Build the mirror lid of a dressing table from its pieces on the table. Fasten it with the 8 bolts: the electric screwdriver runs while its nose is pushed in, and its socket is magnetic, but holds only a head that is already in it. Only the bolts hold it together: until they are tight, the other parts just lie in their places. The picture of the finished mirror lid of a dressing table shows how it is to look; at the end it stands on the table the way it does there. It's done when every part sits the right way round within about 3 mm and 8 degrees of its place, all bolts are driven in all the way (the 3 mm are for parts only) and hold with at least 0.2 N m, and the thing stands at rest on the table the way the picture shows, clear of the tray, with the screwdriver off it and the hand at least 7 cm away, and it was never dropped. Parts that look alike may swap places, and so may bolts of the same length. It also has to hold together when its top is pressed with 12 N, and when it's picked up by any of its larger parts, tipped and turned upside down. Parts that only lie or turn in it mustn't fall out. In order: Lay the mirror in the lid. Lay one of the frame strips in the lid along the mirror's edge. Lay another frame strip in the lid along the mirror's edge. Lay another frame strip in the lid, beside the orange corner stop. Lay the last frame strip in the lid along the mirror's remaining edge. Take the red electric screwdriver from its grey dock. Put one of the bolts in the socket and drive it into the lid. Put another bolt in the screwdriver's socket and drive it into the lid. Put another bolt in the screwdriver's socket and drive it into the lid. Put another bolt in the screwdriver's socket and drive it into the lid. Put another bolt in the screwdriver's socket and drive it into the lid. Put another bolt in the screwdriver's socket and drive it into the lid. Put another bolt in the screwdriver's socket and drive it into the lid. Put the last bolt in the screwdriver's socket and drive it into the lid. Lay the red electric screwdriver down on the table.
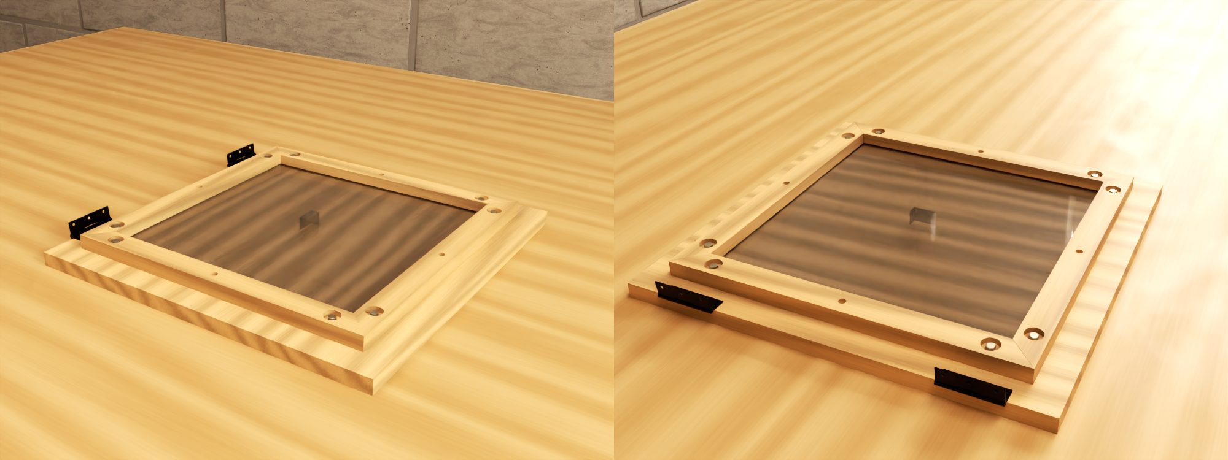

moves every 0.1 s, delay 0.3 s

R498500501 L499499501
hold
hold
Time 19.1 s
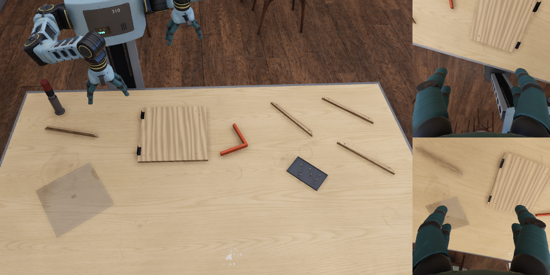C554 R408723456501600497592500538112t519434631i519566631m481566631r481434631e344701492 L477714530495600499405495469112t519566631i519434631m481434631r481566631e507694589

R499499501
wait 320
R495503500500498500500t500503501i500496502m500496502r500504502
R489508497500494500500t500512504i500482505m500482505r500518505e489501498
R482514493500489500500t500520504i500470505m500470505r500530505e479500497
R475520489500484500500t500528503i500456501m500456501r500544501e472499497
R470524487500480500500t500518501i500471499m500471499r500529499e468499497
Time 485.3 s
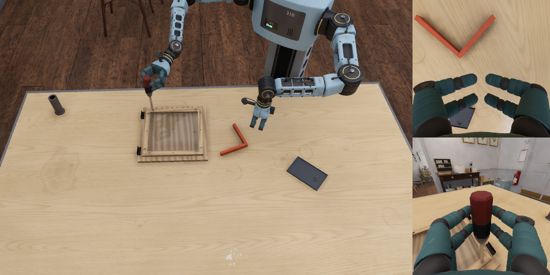C554 R433765510452521415412494548025t519480631i519521630m481521630r481480630e471724626 L551783469502600504540495591010t519513609i519486609m481487609r481513609e630721477

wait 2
R502500501
R502502502
R502505502
R501507502
R501508501
R501509501
R501509501
R501508501
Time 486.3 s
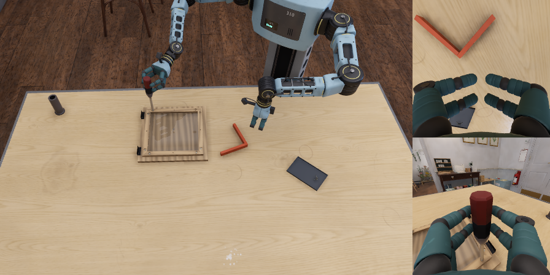C554 R433767510452520415412494548025t519480631i519521630m481521630r481480630e472725626 L551783469502600504540495591010t519513609i519486609m481487609r481513609e630721477

R502508501
R502511501
R501509500
R500505500
hold
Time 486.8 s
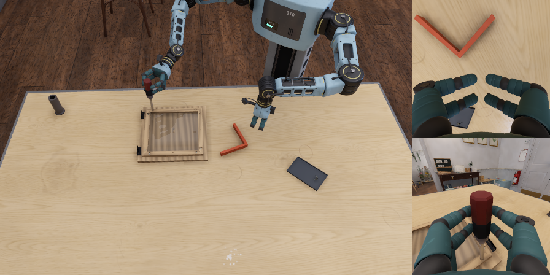C554 R433770510452520415412494548025t519480631i519521630m481521630r481480630e472726625 L551783469502600504540495591010t519513609i519486609m481487609r481513609e630721477

hold
hold
hold
hold
hold
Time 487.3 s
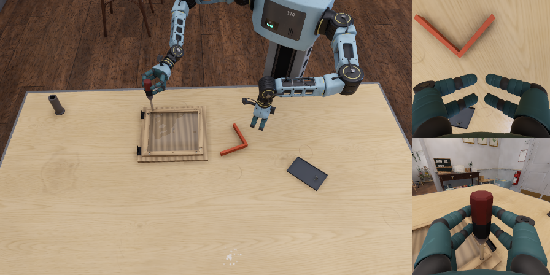C554 R433771510452520415412493548025t519480631i519521630m481521630r481480630e472727625 L551783469502600504540495591010t519513609i519486609m481487609r481513609e630721477

hold
Re503509502
hold
hold
hold
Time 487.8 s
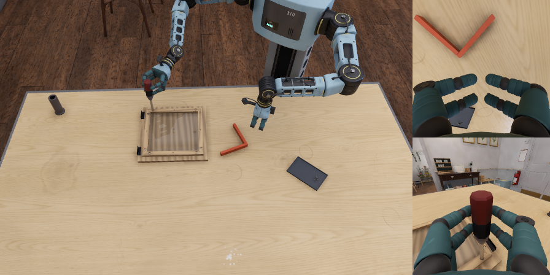C554 R433771510452520415412493548025t519480631i519521630m481521630r481480630e472727625 L551783469502600504540495591010t519513609i519486609m481487609r481513609e630721477

hold
R501504501
hold
R501504501
hold
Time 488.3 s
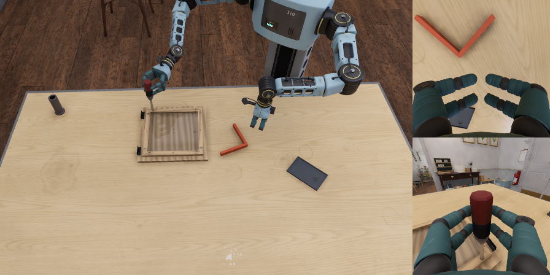C554 R433771510452520415412493548025t519480631i519521630m481521630r481480630e472729625 L551783469502600504540495591010t519513609i519486609m481487609r481513609e630721477

hold
R501504500
hold
hold
R501504501
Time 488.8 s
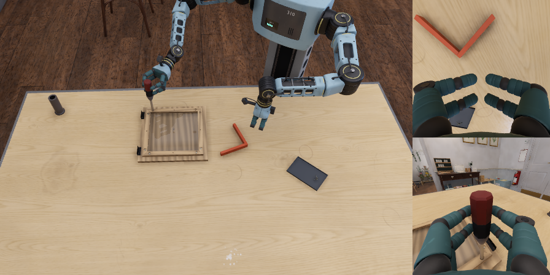C554 R433771510452520415412493548025t519480631i519521630m481521630r481480630e472729625 L551783469502600504540495591010t519513609i519486609m481487609r481513609e630721477

hold
hold
hold
R501504501
hold
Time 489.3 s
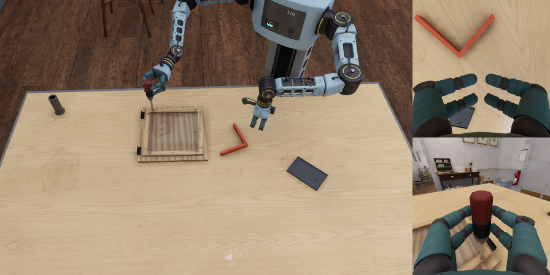C554 R433772510452520415412493548025t519480631i519521630m481521630r481480630e472729625 L551783469502600504540495591010t519513609i519486609m481487609r481513609e630721477

hold
hold
R501504500
hold
hold
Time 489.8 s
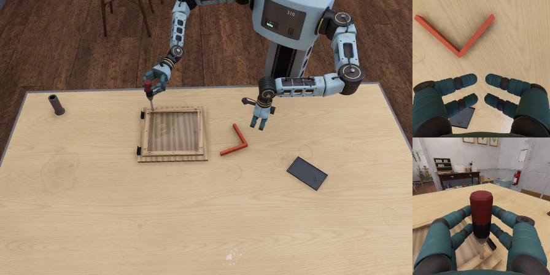C554 R433772510452520415412493548025t519480631i519521630m481521630r481480630e472729625 L551783469502600504540495591010t519513609i519486609m481487609r481513609e630721477

hold
R501504501
hold
hold
hold
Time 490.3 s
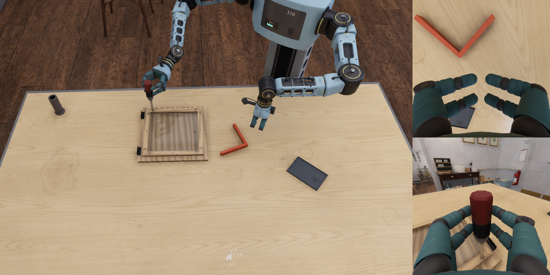C554 R433772510452520415412493548025t519480631i519521630m481521630r481480630e472729625 L551783469502600504540495591010t519513609i519486609m481487609r481513609e630721477

hold
R501504500
Rm500460476
hold
R501504501
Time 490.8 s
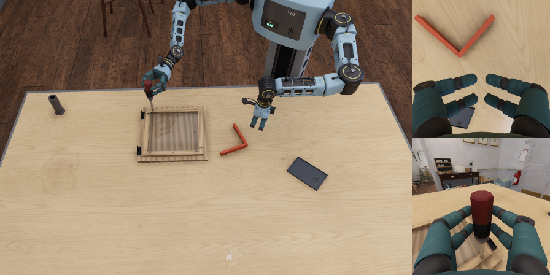C554 R433772510452520414412493547025t519480631i519522631m481522631r481481630e472729625 L551783469502600504540495591010t519513609i519486609m481487609r481513609e630721477

hold
R501505501
hold
hold
hold
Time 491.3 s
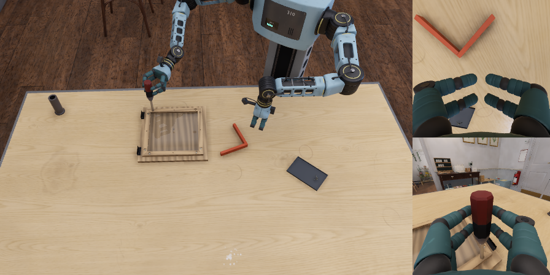C554 R433772510452520415412493548025t519480631i519522631m481522631r481480630e472729625 L551783469502600504540495591010t519513609i519486609m481487609r481513609e630721477

hold
hold
hold
hold
hold
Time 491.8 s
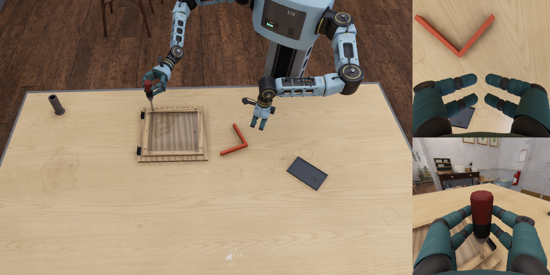C554 R433772510452520415412493548025t519480631i519522631m481522631r481480630e473730625 L551783469502600504540495591010t519513609i519486609m481487609r481513609e630721477

Re504515503
hold
R500504501
hold
Ri500460476
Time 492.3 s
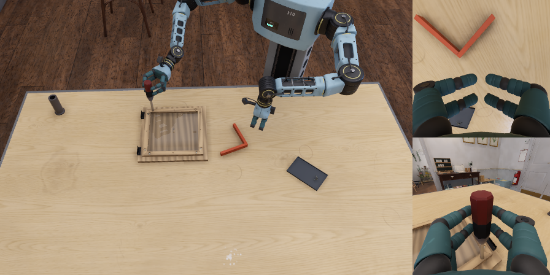C554 R433772510452520415412493548025t519480631i519522631m481522631r481480630e473730625 L551783469502600504540495591010t519513609i519486609m481487609r481513609e630721477

hold
hold
hold
hold
R501505501
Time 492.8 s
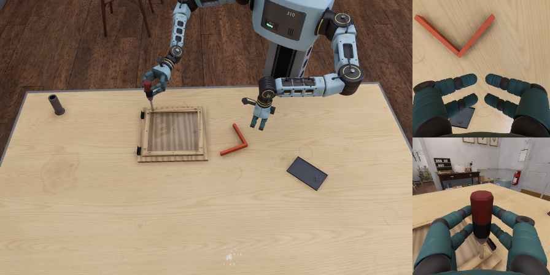C554 R433772510452520415412493548025t519480631i519522631m481522630r481480630e473733626 L551783469502600504540495591010t519513609i519486609m481487609r481513609e630721477

hold
hold
hold
R501505500
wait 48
Rt499524490
hold
hold
Rm501461476r501536480
Ri501461476m501461476r501536480
Rt500525489i501461476m501461476r501536480
Ri501461476
Ri501461476r501537480
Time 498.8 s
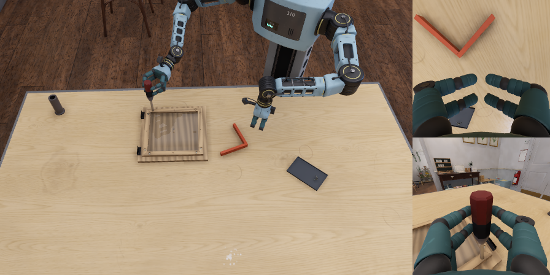C554 R433772510452520415412493548025t518480631i519521630m481521630r481480630e473733626 L551783469502600504540495591010t519513609i519486609m481487609r481513609e630721477

Ri501461476r501537480
Ri501461476m501461477r501537480
Ri501461476m501461477r501537480
Rm501461477r501537480
Rm501461477r501537480
Rm501461477r501537480
Rm501461477r501537480
Rm501461477r501537480
Rm501461477r501537480
Rm501461477r501537480
Rm501461477r501537480
Rm501461477r501537480
R501503501m501461477r501537480 L501500500500499500500
R501499501m501461477r501537480 L504501497500496500500
R501494501 L508502494500491500500
R502487500 L513504490500485500500
R502481500r501537479 L517505488500481500500
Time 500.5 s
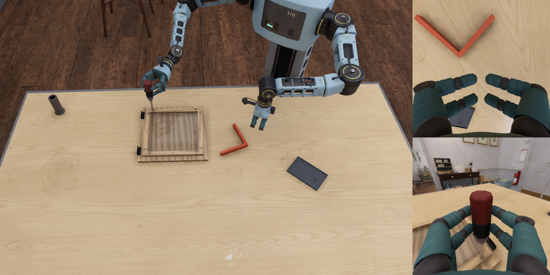C554 R433772510452520415412493548025t519480631i519521630m481521630r481480631e473733626 L551783469502600504540495592010t519513609i519486609m481487609r481513609e630721477

R501474500r501537479 L519505486500479500500
R503476501r501537479 L522504486500478500500
R502484501r501537479 L522505486500478500500
R501492500 L521506486500478500500
L520506485499478500500
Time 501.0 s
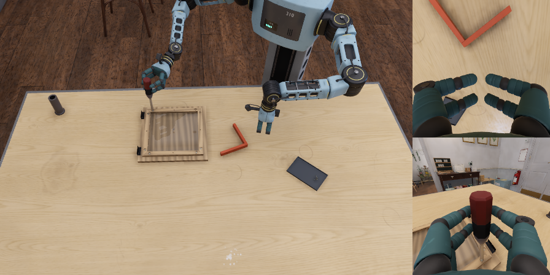C554 R433767510452521415412494548025t518480631i519521630m481521630r481479631e473730628 L557785464501600505519495598010t519513609i519486609m481487609r481513609e635722477

Ri501462477 L520506484499477500500e513499501
L520506484500478500500
L521506484500478500500
L521506485500478500500
L520506485499477500500
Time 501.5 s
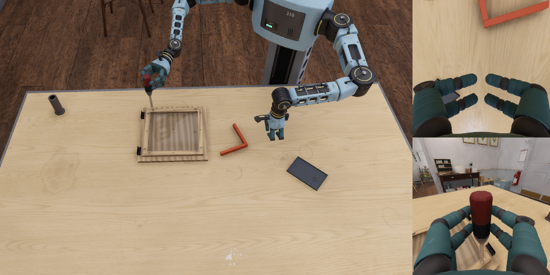C554 R433763510452521415412494548025t518480631i519521630m481521630r481479631e473728628 L567787457500600505485495599010t519513609i519486609m481487609r481513609e643723477

L519506485500477500500
L520506486500478500500
L520505485500478500500
L520505485499478500500
L520505484500478500500
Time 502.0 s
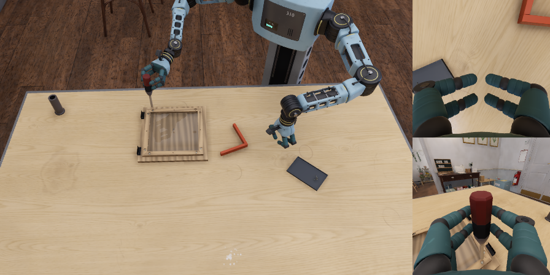C554 R433763510452521415412494548025t518480631i519521630m481521630r481479631e473728628 L577790449498600504452495588010t519513609i519486609m481487609r481513609e648723478

L520505485500478500500
L520504486500478500500e507498502
L520504486499478500500
L520505486499478500500
L521506486500478500500
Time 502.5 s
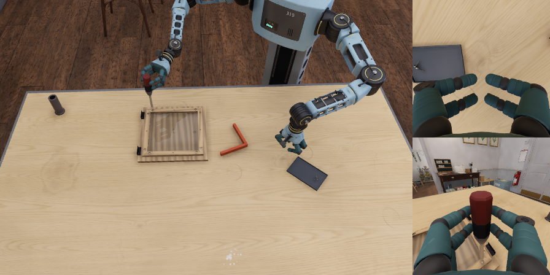C554 R433763510452521415412494548025t518480631i519521630m481521630r481479631e473728628 L586792443497600504426495567010t519513609i519486609m481487609r481513609e653724480

L520506485500477500500
L520506485500477500500
L520505485499478500500
L521505485499478500500
L520505485500478500500
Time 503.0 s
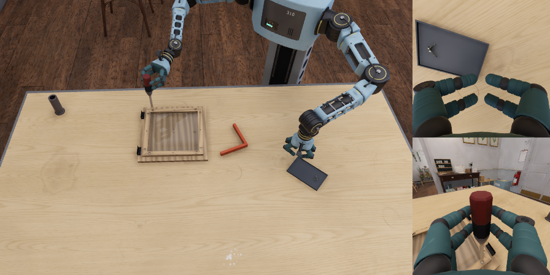C554 R433763510452521415412493548025t518480631i519521630m481521630r481479631e473728628 L596795437496600502408495538010t519513609i519486609m481487609r481513609e657724481

L520506485500478500500
L519505485500478500500
L519505485499478500500
L519505486499478500500
L518505487500480500500m500501500r500499500
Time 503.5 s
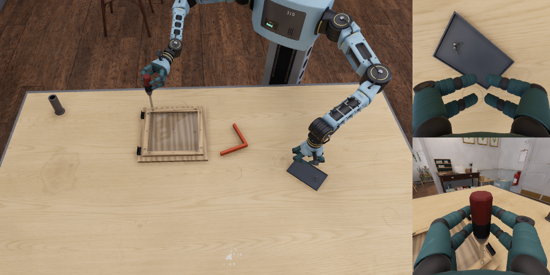C554 R433763510452521415412494548025t518480631i519521630m481521630r481479631e473728628 L606798431495600501400495504010t519513609i519486609m481487609r481513609e659725482

Rm500462477 L515504490500484500500t500498499i500503498m500503498r500496498
L511502493500489500500t500496497i500506496m500506496r500493495
L507501496499494499500t500494496i500509494m500508494r500491494
Li500507496m500507496r500494496
Lt500502503i500497504m500496504r500505504
